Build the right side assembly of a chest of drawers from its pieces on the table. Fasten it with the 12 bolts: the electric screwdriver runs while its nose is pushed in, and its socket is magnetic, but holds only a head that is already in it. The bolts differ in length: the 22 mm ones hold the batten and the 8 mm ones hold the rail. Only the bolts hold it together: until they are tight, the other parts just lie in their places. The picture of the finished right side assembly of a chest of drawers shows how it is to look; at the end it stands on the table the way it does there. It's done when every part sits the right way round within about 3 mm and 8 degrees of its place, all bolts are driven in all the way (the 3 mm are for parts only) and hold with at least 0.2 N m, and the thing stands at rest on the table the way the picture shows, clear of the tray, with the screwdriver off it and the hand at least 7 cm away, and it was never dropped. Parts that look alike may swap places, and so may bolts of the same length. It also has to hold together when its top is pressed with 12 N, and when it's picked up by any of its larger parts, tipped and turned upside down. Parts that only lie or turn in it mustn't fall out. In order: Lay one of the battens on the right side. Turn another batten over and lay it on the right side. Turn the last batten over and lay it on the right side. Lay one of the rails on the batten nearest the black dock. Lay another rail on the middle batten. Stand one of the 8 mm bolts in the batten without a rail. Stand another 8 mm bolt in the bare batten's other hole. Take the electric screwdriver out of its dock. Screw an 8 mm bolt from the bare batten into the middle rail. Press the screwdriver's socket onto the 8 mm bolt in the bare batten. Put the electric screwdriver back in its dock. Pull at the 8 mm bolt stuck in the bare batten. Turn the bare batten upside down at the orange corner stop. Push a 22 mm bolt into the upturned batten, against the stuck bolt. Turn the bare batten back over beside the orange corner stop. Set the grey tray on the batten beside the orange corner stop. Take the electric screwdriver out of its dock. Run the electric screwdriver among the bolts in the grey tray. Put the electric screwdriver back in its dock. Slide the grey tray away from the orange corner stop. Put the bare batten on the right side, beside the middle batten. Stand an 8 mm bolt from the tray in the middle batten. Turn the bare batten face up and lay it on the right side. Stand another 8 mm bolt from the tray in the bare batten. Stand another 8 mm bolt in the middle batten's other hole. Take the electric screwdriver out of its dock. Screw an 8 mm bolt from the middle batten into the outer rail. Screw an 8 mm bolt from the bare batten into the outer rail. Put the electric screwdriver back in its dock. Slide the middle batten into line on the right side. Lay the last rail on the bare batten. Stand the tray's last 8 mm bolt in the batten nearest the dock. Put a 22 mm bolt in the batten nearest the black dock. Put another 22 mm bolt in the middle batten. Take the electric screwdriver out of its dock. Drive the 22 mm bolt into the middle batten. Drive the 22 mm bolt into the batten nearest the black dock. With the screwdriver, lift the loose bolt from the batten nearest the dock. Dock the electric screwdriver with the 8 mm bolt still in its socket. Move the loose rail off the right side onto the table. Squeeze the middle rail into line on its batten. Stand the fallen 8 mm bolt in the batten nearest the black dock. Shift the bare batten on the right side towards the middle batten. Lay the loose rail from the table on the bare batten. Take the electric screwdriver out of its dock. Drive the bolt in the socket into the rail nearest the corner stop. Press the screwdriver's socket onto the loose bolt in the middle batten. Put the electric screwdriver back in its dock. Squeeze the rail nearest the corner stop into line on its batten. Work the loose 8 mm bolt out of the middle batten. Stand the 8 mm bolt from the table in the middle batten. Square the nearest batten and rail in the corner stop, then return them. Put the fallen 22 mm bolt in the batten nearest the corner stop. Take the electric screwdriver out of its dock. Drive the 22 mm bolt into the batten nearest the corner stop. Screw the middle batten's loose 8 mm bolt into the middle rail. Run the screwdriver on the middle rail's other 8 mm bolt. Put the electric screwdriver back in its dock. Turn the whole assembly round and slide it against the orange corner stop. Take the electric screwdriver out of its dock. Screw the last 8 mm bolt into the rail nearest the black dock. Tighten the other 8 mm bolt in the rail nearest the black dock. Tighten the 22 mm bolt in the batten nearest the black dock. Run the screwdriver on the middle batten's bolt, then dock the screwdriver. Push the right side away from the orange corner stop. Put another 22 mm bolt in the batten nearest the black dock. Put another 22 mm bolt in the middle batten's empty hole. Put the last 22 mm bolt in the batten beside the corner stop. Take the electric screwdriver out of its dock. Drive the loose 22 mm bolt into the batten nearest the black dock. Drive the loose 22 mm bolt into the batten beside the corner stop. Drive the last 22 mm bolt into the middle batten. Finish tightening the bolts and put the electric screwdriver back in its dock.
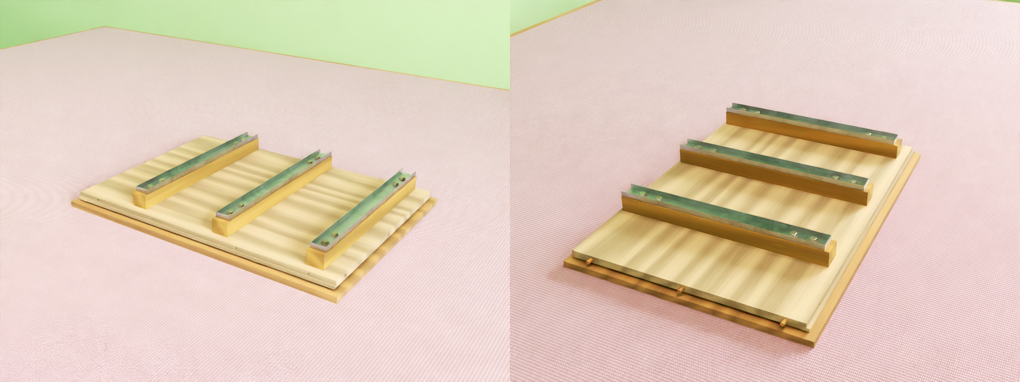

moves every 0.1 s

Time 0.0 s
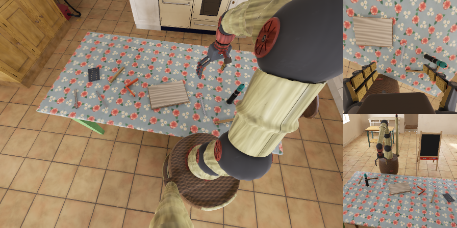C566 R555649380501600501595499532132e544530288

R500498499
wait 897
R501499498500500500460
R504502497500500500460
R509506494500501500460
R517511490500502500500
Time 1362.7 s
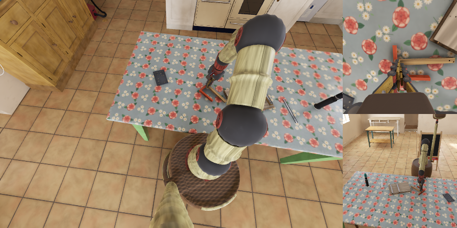C566 R571707404496599510567510427000e558560332

hold
hold
R496530493
hold
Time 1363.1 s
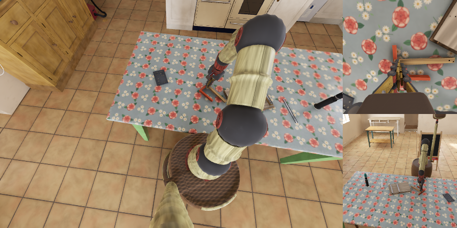C566 R571707404496599510567510427000e558560332

hold
hold
hold
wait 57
R496530493497498502500
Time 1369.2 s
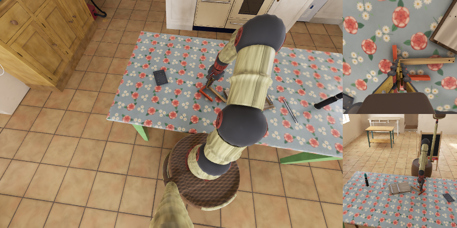C566 R571707404496599510567510427000e558560332

R497530493497497502500
R497530493496495502500
R497530492496494501500
R497530492497492501500
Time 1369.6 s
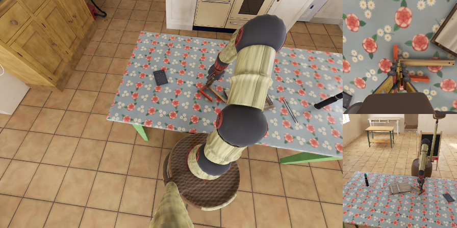C566 R571707404496599511572511431000e558560332

R496530492497490500500
R497530492497489500500
R497530492496489501500
R497530492496489501500
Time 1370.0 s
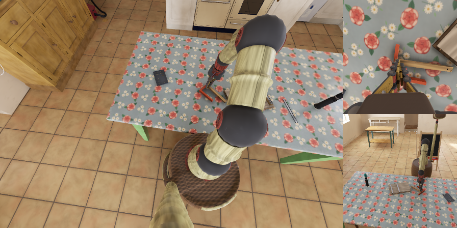C566 R572707404495599511581510442000e558560332

R497530492497489500500
R497530492497490500500
R497530492496492501500
R497530492496494501500
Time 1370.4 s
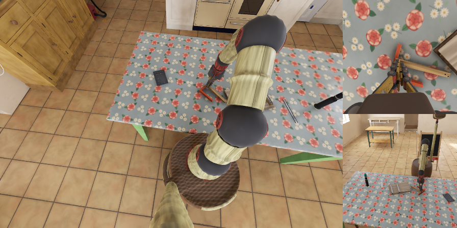C566 R572707404495599511587509452000e558560332

R497530492496496501500
R497530492496497501500
hold
hold
hold
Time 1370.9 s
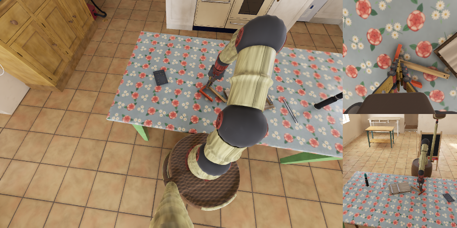C566 R572707404495599511588509454000e558560331

hold
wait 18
R497530492496499501500
R497530492496498501500
R496530492496495501500
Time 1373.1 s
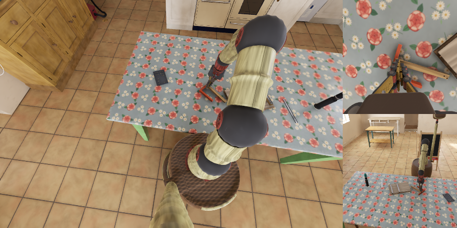C566 R572707404495599511589509455000e558560331

R496530492496493501500
R497530492496491501500
R498530492497490500500
R498530492497489500500
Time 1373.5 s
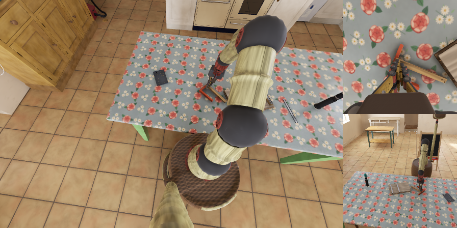C566 R572707404495599511593509463000e558560331

R497530492497489500500
R497530493496489500500
R497530493496490500500
R497530493496491500500
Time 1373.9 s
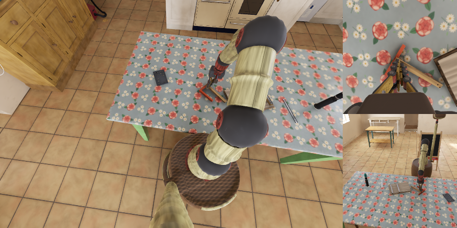C566 R572707404495599511597507478000e558560331

R497530493497492501500
R496530493497493501500
hold
R496531493496497500500
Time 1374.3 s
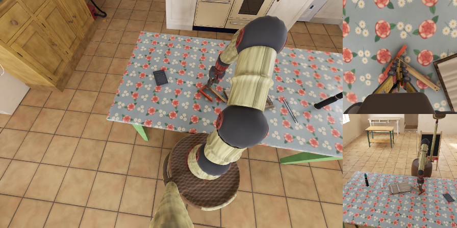C566 R572707405495599511599507486000e558560331

hold
hold
hold
hold
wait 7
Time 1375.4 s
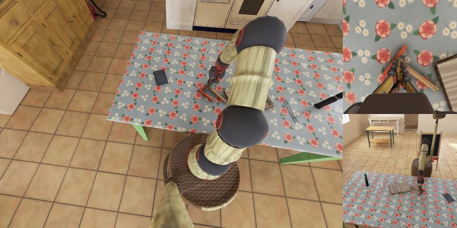C566 R572707405496599511599506488000e558560331

hold
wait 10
R496530492496501502500
R496530492495503502500
R495530493495506502500
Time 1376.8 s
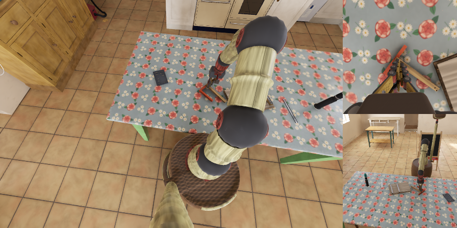C566 R572707404495599511599507486000e558560331

R495530493495508501500
R495530492495510501500
R495530492495511502500
R495530493495511503500
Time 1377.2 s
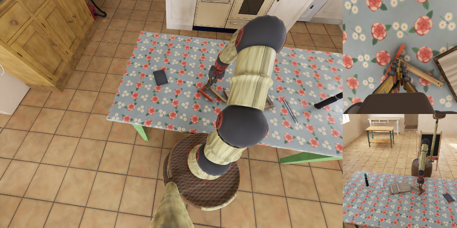C566 R572707404496599511596507472000e558560331

R495530493495511503500
R496530493495512502500
R495530493495512502500
R495530493496511502500
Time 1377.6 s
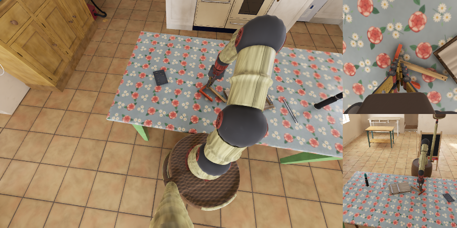C566 R572707404496599510590508457000e558560332

R495530493496511502500
R495530493495512503500
R495530493495512503500
R495530493496511503500
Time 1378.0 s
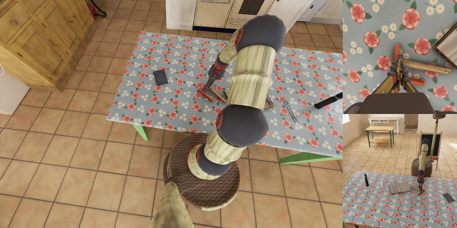C566 R572707404496599510581509443000e558560332

R495530493496510503500
R495530493496510503500
R496530494496510502500
R495530494496509502500
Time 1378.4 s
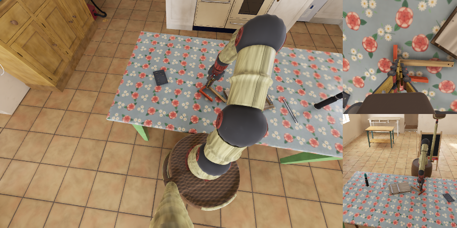C566 R571707404496599511573510433000e558560332

R495530494496507503500
R496530493496504503500
R497530493496502502500
hold
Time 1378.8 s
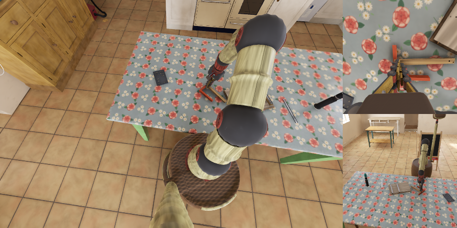C566 R571707404496599511568511427000e558560332

hold
hold
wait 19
R496530493496501502500
R496530493496503502500
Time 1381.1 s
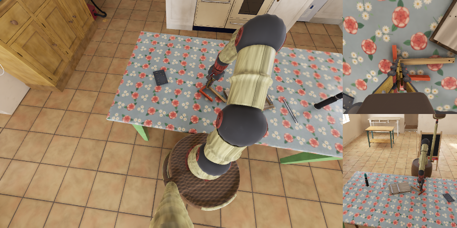C566 R571707404496599510567511427000e558560332

R495530494496505502500
R495530494496506502500
R495530494496508502500
R496530494496509503500
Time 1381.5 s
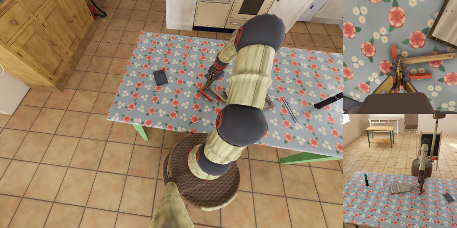C566 R571707405496599510559510420000e557560332

R496530494496510503500
R496530494496511503500
R496531494496511503500
R496531494496511503500
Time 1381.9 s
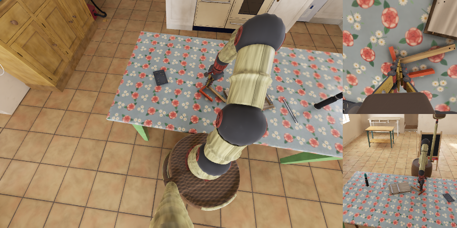C566 R571707405496599510546511412000e558560333

R496531494496510503500
R496530494496510503500
R496530494496510503500
R496530494497510503500
